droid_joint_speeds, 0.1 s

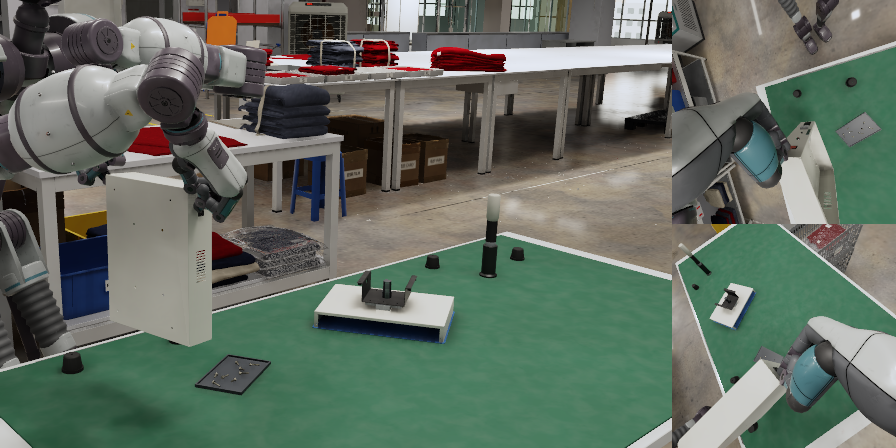R joints 91 43 -45 63 92 -106 16, 776 -351 388, -63 35 -69, 77 34 -53, 0, tips 29 55 100, 25 61 154, 8 55 93. L joints 110 1 -80 102 82 -87 -81, 556 -289 390, 69 -20 -69, 72 15 68, 0, tips 29 -55 100, 25 -65 155, 8 -54 93. Torso joints 500. Base. Camera 1523 -1453 715, -40 88 -26, 91 42 3

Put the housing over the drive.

[0.01, -0.01, -0.01, -0.01, -0.01, 0.00, 0.00, 1.00, 0.000, 0.000, 0.000, 0.000, 0.000, 0.000, 0.000, 0.000, 0.000, 0.00, 0.01, 0.00, 0.00, 0.00, 0.00, -0.01, 1.00, 0.000, 0.000, 0.000, 0.000, 0.000, 0.000, 0.000, 0.000, 0.000, 0.000, 0.017, 0.076, -0.04]
